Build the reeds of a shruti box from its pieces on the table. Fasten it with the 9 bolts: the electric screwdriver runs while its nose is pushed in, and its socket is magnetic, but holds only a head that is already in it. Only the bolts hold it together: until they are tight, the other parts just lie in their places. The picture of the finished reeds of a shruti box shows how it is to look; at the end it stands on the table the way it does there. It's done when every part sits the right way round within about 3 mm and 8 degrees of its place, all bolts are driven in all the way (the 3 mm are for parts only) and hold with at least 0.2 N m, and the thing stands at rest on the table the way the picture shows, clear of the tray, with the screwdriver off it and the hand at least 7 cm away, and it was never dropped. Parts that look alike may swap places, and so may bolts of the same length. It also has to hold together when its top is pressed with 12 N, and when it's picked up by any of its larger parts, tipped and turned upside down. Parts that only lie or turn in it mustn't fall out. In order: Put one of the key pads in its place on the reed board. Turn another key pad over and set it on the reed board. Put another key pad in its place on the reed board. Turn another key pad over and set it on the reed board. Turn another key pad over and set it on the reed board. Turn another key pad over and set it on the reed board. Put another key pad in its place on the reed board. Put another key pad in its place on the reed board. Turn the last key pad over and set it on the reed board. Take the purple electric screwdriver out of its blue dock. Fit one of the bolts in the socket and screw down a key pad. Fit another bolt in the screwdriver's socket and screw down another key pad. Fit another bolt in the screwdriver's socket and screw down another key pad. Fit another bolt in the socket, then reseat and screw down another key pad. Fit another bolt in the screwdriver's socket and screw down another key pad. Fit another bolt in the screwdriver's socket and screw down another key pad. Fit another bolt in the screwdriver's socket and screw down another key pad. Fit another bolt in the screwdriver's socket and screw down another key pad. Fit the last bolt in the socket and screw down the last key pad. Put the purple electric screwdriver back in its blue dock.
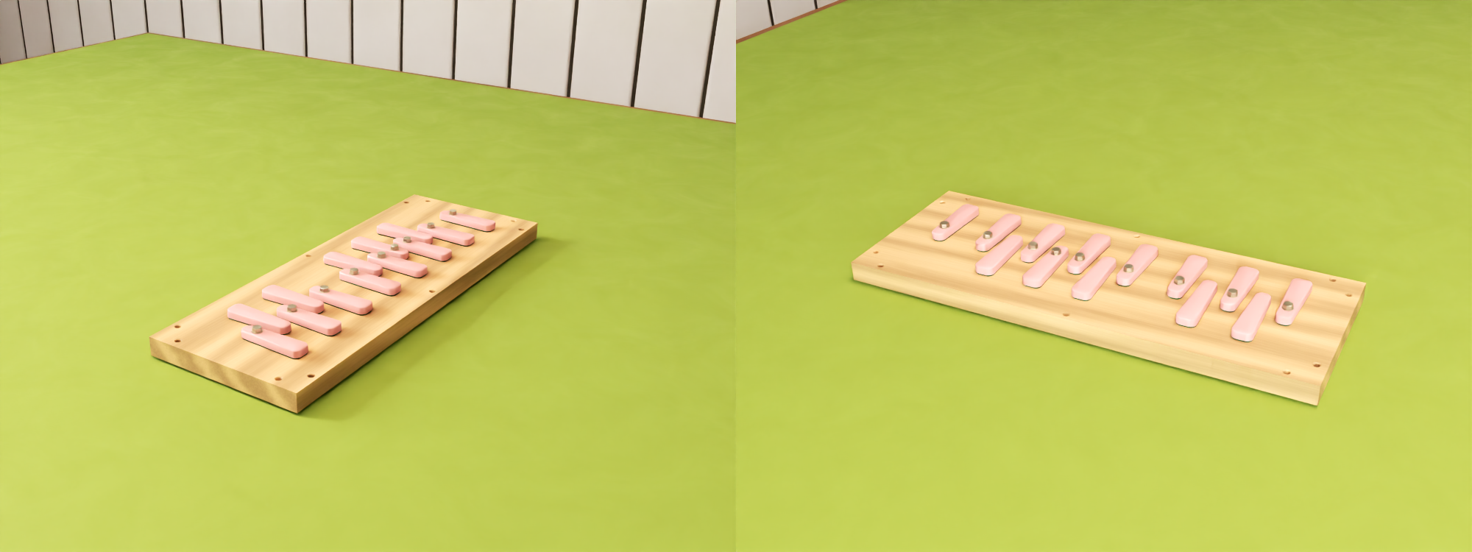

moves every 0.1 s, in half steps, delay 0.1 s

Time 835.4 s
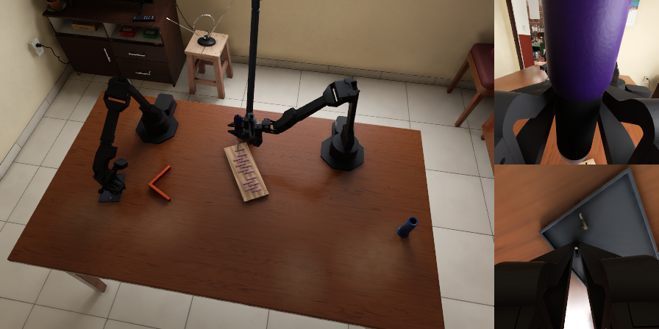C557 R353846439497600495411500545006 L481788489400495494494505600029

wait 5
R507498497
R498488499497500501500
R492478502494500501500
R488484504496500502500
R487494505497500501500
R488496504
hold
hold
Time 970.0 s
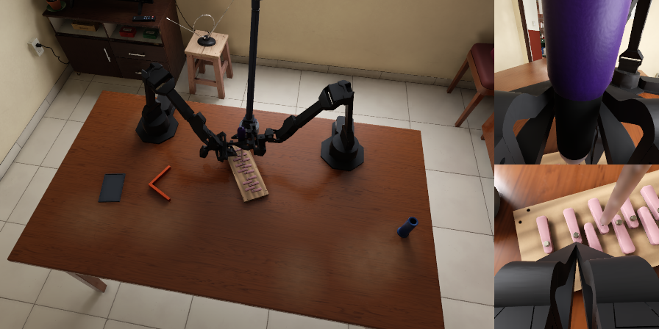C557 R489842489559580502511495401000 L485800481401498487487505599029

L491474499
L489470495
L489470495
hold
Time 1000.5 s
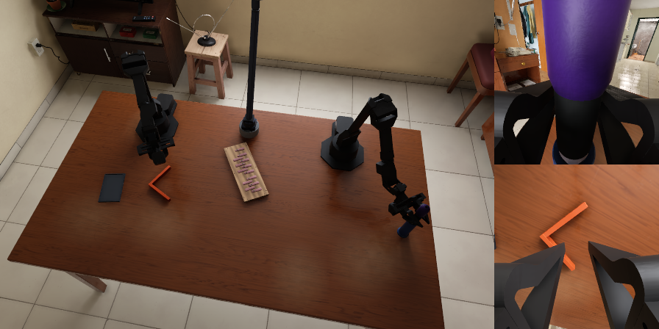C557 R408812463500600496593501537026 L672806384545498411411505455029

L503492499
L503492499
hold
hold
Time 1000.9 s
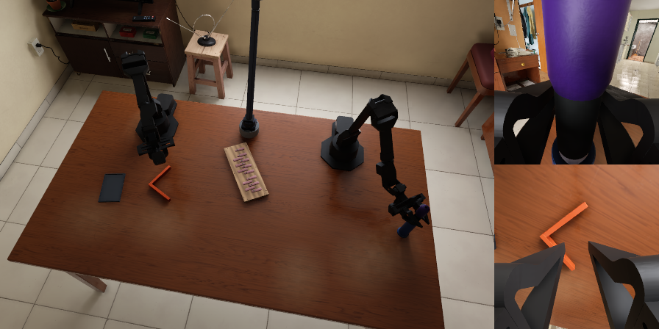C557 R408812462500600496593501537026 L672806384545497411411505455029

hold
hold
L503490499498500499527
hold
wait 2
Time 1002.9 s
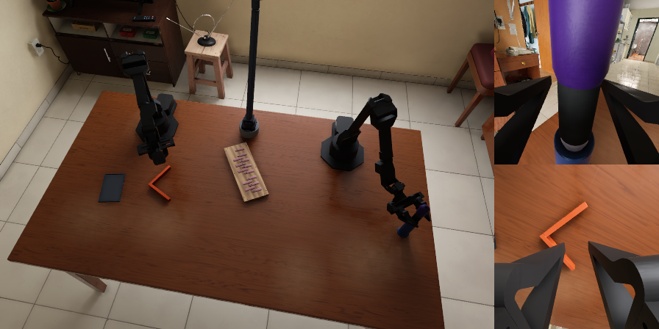C557 R408812462500600496593501537026 L670806388545498411411505455056

L465474573
L462476573495500497500
L462478569
L467480555
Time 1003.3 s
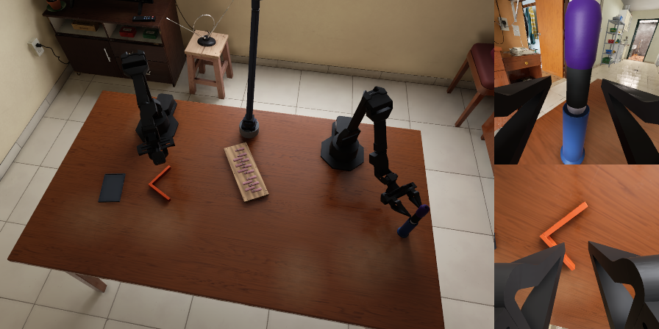C557 R408812462500600496593501537026 L665806399545498411411505455056

L474482541
L479482527
L486482517
L489482509
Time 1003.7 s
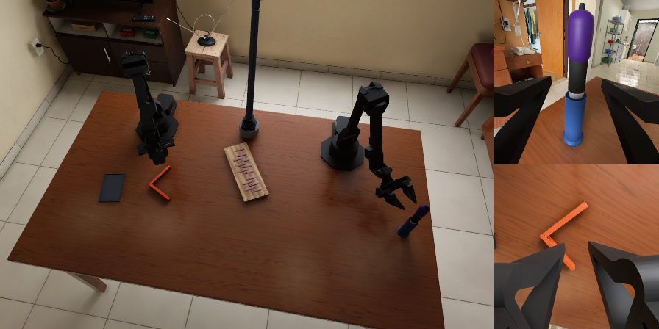C557 R408812462500600496593501537026 L662806405545498411411505455056

hold
hold
hold
hold
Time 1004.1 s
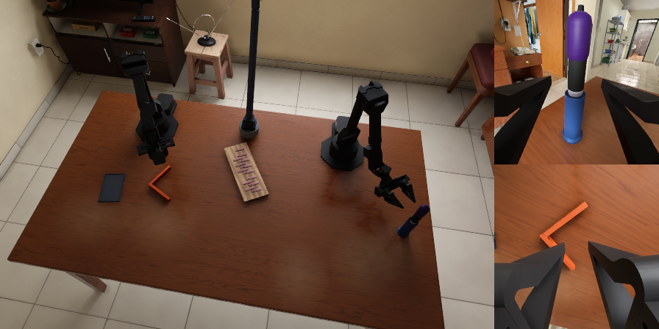C557 R408812462500600496593501537026 L661806405545497411411505455056

hold
hold
hold
hold
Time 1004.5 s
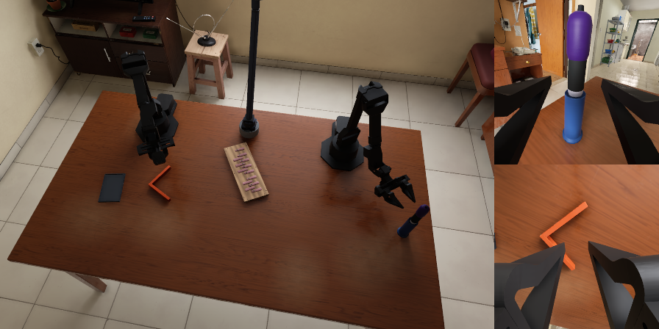C557 R408812462500600496593501537026 L661806405545497411411505455056

hold
hold
hold
hold
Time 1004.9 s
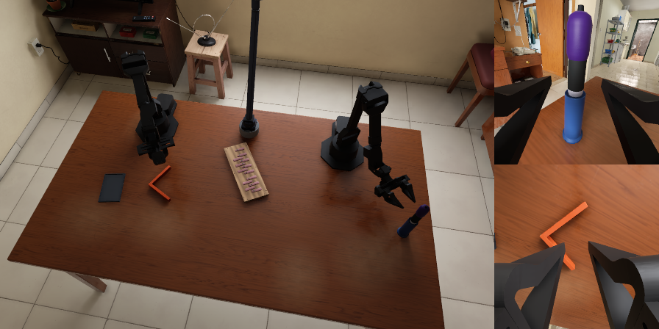C557 R408812462500600496593501537026 L661806405545497411411505455056

done
